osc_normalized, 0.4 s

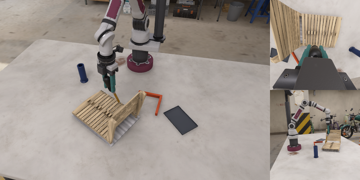R 432 -51 188, 2 -2 -100, -46 -89 1, 31. Camera 993 191 765, -69 -16 -70, -22 98 -1

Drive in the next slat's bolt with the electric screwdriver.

[-0.198, 0.016, 0.039, -0.171, -0.325, 0.006, 1.00]
